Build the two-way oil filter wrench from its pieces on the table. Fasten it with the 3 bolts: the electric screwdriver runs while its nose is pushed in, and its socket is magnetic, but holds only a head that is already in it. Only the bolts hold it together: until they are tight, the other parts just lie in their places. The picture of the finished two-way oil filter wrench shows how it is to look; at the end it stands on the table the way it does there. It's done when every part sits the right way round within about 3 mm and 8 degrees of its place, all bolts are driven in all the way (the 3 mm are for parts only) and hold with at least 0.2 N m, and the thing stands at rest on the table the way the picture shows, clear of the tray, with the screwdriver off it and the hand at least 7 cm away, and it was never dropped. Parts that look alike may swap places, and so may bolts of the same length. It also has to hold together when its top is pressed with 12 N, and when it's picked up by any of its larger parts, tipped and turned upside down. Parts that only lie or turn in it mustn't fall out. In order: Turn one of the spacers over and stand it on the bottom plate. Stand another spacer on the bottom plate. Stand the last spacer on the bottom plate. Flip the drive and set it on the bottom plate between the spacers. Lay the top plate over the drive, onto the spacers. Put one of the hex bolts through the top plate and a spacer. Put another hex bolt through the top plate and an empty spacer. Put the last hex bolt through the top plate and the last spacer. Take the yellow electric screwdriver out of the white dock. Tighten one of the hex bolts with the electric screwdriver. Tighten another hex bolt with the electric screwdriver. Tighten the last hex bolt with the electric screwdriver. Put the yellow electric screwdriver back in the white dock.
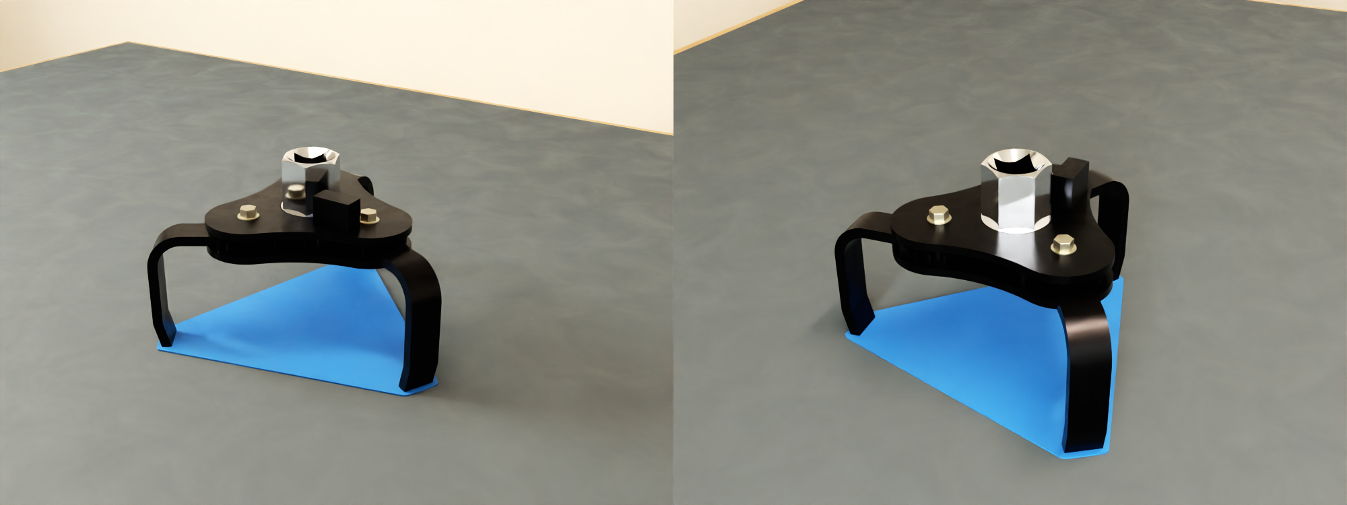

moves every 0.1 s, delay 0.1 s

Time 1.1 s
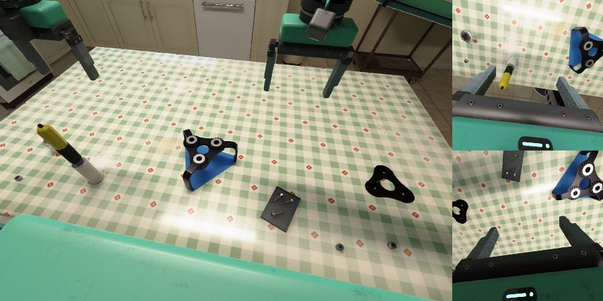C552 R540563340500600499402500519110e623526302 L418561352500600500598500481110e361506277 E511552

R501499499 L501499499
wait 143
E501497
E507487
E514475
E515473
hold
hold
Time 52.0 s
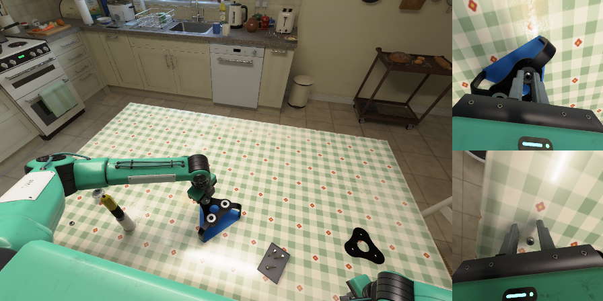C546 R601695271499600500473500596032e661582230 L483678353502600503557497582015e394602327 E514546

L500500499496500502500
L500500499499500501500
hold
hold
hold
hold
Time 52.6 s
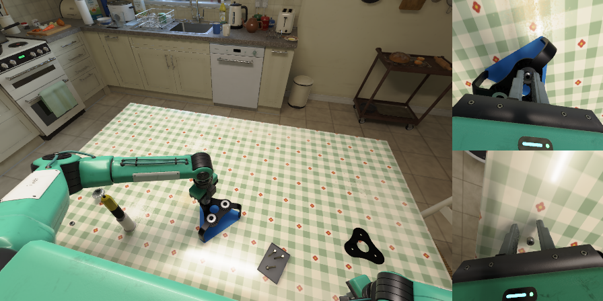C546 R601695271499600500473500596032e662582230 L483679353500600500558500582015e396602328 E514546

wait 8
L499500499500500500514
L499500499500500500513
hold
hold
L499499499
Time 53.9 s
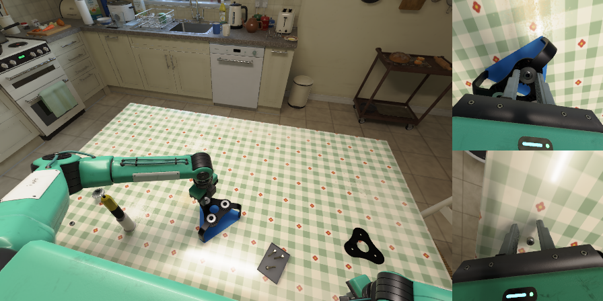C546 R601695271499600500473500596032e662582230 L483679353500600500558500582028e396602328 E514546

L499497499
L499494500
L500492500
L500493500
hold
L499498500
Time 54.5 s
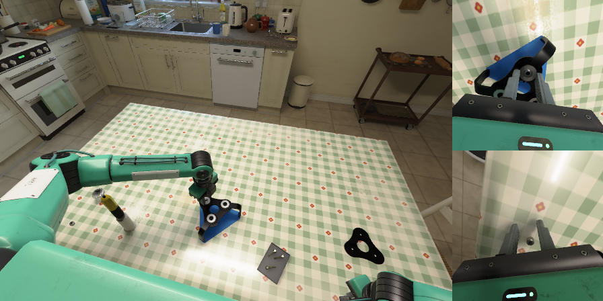C546 R601695271499600500473500596032e662582230 L483676353500600500558500582028e395602328 E514546

hold
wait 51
R500499499
R503500500
R506500501
R513500502
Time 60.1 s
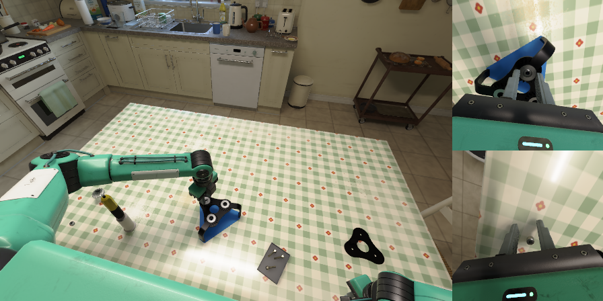C546 R602695271499600500473500596032e662582230 L483676353500600500558500582028e395601328 E514546

R519501503
R521502504
R518503504
R513505502
R507506501
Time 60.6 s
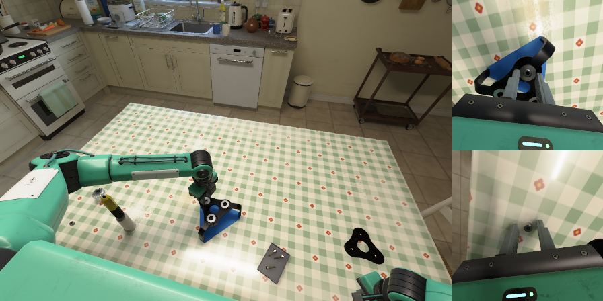C546 R611697273499600500473500596032e662579227 L483676353500600500558500582028e395601328 E514546

R502505500
R500503500
hold
hold
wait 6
R499499499
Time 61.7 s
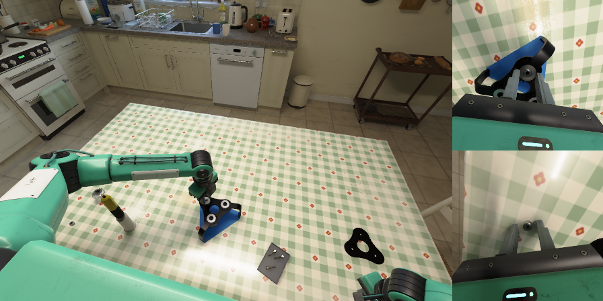C546 R612699273499600500473500596032e662580227 L483676353500600500558500582028e395601328 E514546

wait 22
R499499499500500500468
hold
hold
hold
hold
R499498500 L499497499
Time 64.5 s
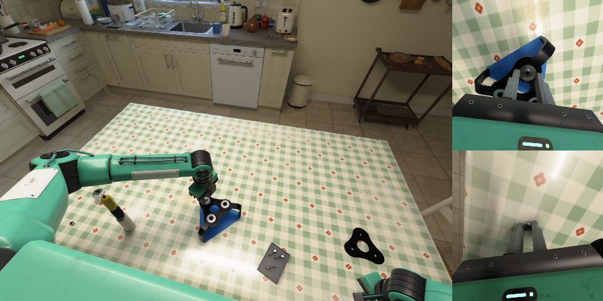C546 R612699273499600500473500596015e662580227 L483676353500600500558500582028e395601328 E514546

R499495500 L498495499
R497491501 L494490498
R493487503500501499500 L488486497500499500504
R485485509499502499500 L478481495
R477484515498503499500 L469478493500498500500
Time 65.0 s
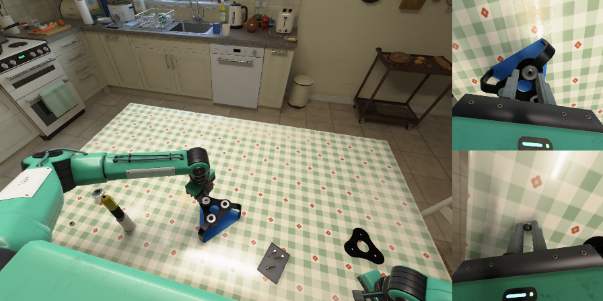C546 R609694275500600499475501597015e662579228 L478670352499600500557500582032e390598327 E514546

R467485522497504500500 L461476492
R460487526497505499500 L456474492500498500500e462474480
R457488529497506499500 L453474491499497500500
R456488529497506499500e483515550 L451473491499497500500
R456489530497506500500 L451473491500497500500
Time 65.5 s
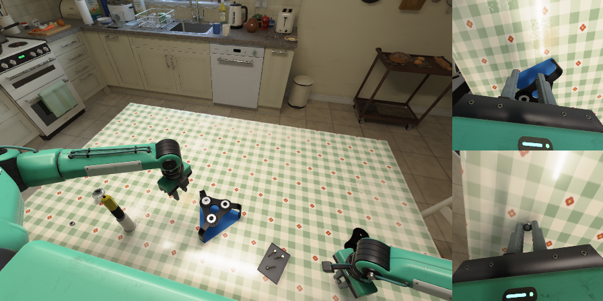C546 R590688289501600494484506598015e657587248 L456658348500600500553500585032e371586315 E514546

R456489530496506500500 L452473491500498500500
R456489530496506500500 L452473491500498500500
R456488530497506500500 L451473492500497500500
R456489529497506500500e470510546 L451473492499497500500
R456489528497506500500 L451474491499497500500
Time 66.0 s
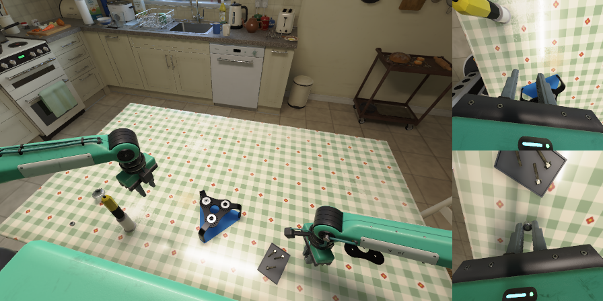C546 R568682305500599487495513599015e644593272 L431644344500600500549500587032e354570295 E514546

R456489529497506500500 L450478491
R455488530497506500500 L450483490500498501500
R456488530497506500500 L450492489500497501500
R456488530497506500500 L450502490500497500500
R457489530497506500500 L453516491500497500500
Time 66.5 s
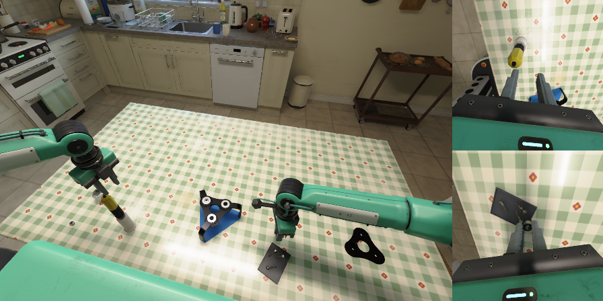C546 R545676320499598480505520598015e626597291 L405637340500600500545500589032e346555273 E514546

R457490530497506501500 L457528492500497500500
R457491530497506501500 L463537492500497500500
R456491530497506501500 L467541493500497501500
R456492530497506501500 L470544494500498501500
R456494531497506501500 L470545494500498500500
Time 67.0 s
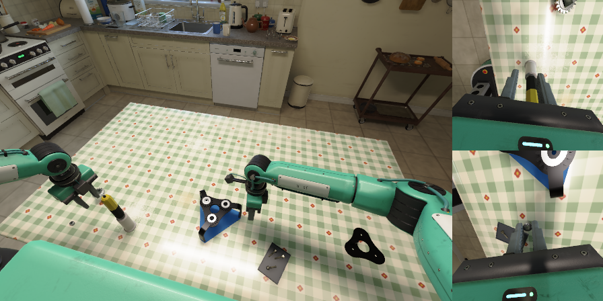C546 R522672337495596474516526595015e603599305 L386657337500600499541501591032e346552269 E514546

R458498528497506501500 L470545493501497500500
R462500524498505501500 L470544493501497500500
R472504518499504500500 L472544493501498500500
R482506513499503500500 L472544493500498501500
R491506507 L475540494500498501500
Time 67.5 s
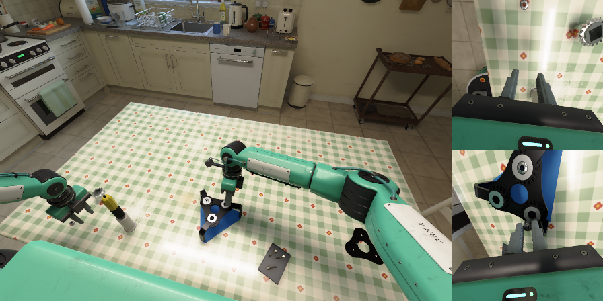C546 R505673349492595470523531592015e582600311 L371681334501600499537501593032e347557275 E514546

R497504503 L479534496500498500500
R500502500 L485526496501498500500
L491519497
L496511498
L499506499
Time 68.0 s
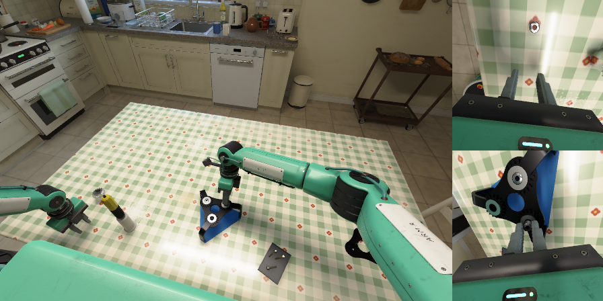C546 R504674350492595470524531592015e580600311 L363694332501600500534500594032e348563279 E514546

L500502499
hold
hold
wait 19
R501501498
R501502497
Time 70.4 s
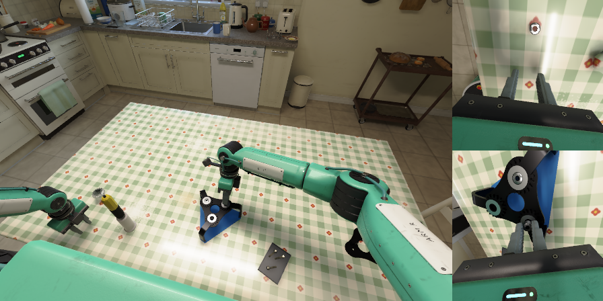C546 R504675350492595470524531592015e580600311 L363695332501600500534500594032e349564280 E514546

R501503497
R501503498
hold
R501501499
R501501499
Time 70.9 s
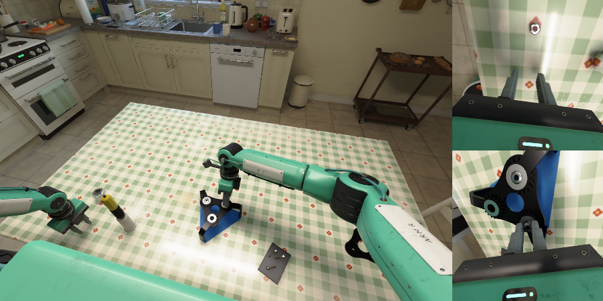C546 R504676349492595470524531592015e580601310 L363695332501600500534500594032e349564280 E514546

R501501500
R501501500
R501501500502500500500
R501500500504500499500
R501501499505500499500
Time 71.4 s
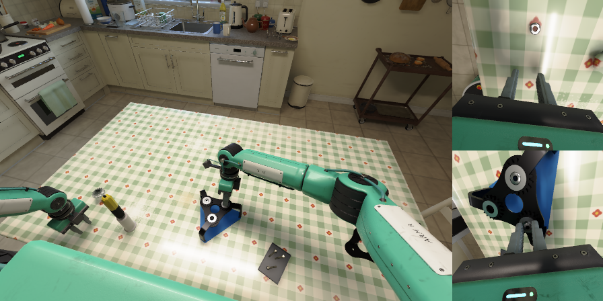C546 R504677350492596472524529593015e580601310 L363695333500600500534500594032e349564280 E514546

R501501499506500499500
R501501499507500499500
R501501499506500498500
R501501499506500498500
R501501499505500499500
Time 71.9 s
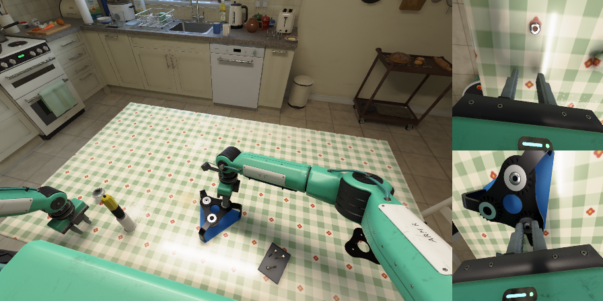C546 R504677349495598482524518595015e583600311 L363695333501600500534500594032e349564280 E514546

R501501499505500499500
R501501499505500499500
R501501499506500499500
R501501499506500499500
R501501498506500499500
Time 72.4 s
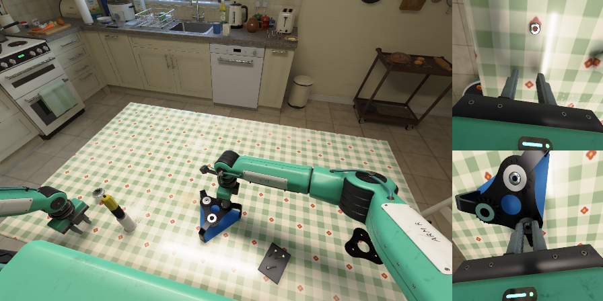C546 R504678349497600492524508597015e585599311 L363695333501600500534500594032e349564280 E514546

R501501498505500499500
R501501498505501499500
R501500498503501499500
R501500498
R501500498500500500500
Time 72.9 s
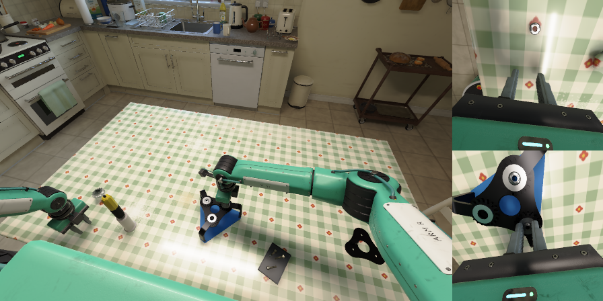C546 R504678349499600499525501597015e586599310 L363695332501600500534500594032e349564280 E514546

hold
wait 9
R501500498500500500514
R501500498500500500513
hold
hold
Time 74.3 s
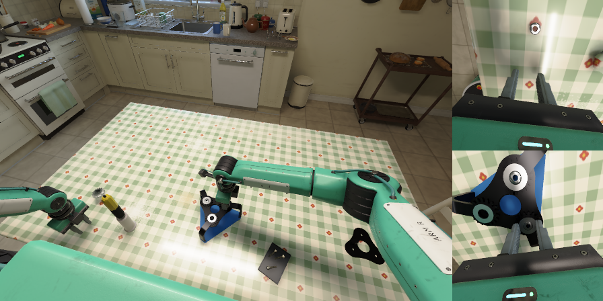C546 R504678349499600500525501597028e586599311 L363695332500600500534500594032e349564280 E514546

R501499499
R501496499
R501493499
R500491499
R500493499
hold
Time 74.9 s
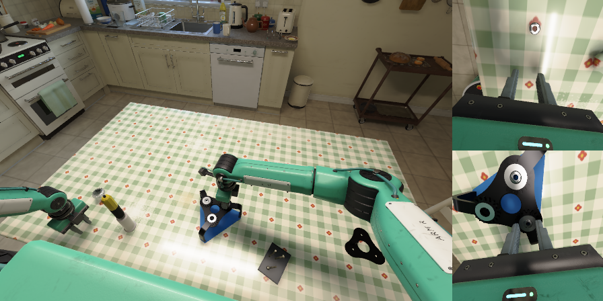C546 R504675349499600499525501597028e586598311 L363695332501600500534500594032e349564280 E514546

hold
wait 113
L500499499
L498499500
L495499500
L489498502
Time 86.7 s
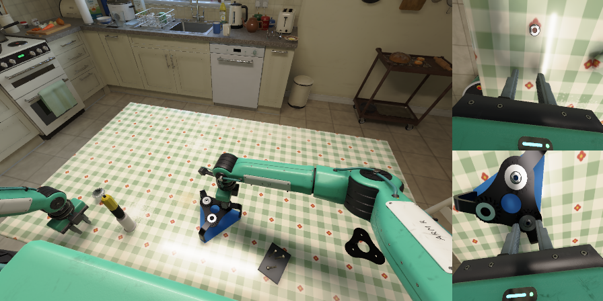C546 R504675349499600499525501597028e586598311 L362695333501600500534500594032e349564280 E514546

L484498503
L486498502
L491499501
L495498500
hold
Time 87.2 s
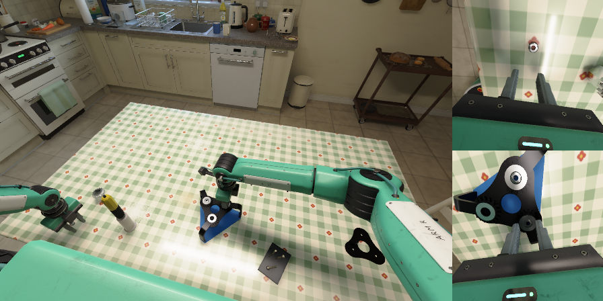C546 R504675349499600499525501597028e586598311 L356695334501600500534500594032e349564280 E514546

hold
hold
L501499499
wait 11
L500499499
L497499500
L492499502
L485500505
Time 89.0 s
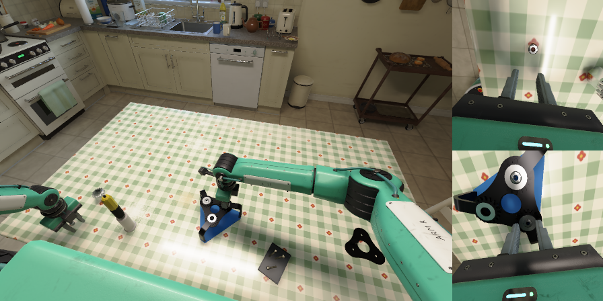C546 R504675349499600499525501597028e586598311 L355695334501600500534500594032e349564280 E514546

L481501507
L481503507
L484504506
L489505504500500501500
L494504501
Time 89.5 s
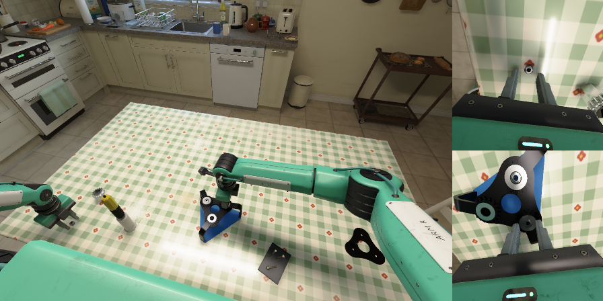C546 R504675349499600499525501597028e586598311 L346697338501600500534500594032e350567282 E514546

L499503500e503504507
L500502499
hold
hold
hold
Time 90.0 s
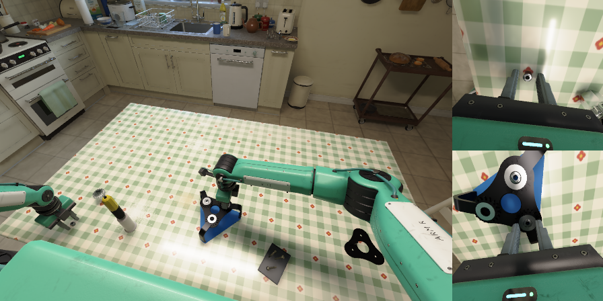C546 R504676349499600499525501597028e586598311 L345700338500600499534501594032e350569283 E514546

hold
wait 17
L501498499500500500468
hold
hold
hold
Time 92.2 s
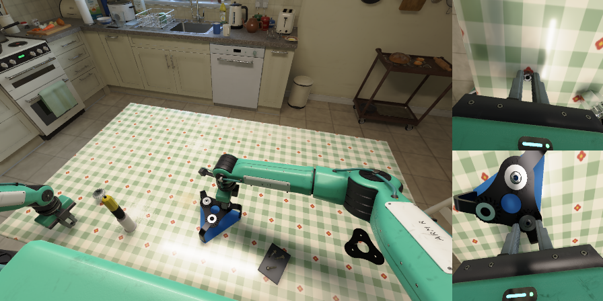C546 R504676349499600499525501597028e586598311 L345700338500600499534501594015e350569283 E514546

hold
R501497498 L501497499
R503495498 L501494499
R509491496 L503487499
R517488493 L506481500
R529486489 L513474501501501500500
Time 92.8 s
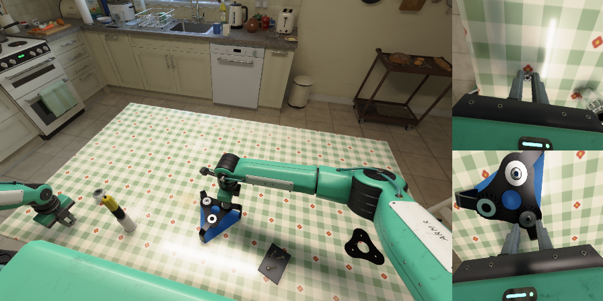C546 R507673347499600500525501597028e591596310 L346696339500600500534500594015e350566281 E514546

R539486485 L519469501501503499500
R547485482 L526463502502504499500
R551485480 L531458504502504499500e495483481
R552485479 L534456504503504499500
R551486479 L536455504502504498500
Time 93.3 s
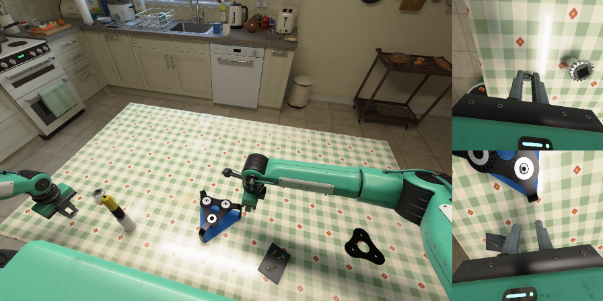C546 R530665339499600500525500597028e614590303 L359675341501600503540497591015e347555272 E514546

R547486482 L536454505502504498500
R541489484e533485479 L536455506502505498500
R529492488 L536456506503505499500e498494488
R518494493 L537456505503505499500
R508498496 L537457505502504498500
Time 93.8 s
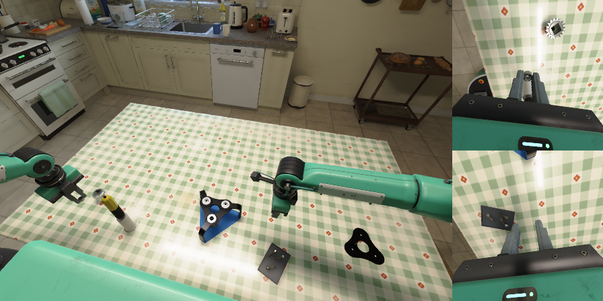C546 R548661332499600500525501597028e630585293 L377653344504600508548492588015e345550265 E514546

L538458504502505498500
L542462506502505498500
L545467506503505498500
L550476506502505498500
L553486506502505498500
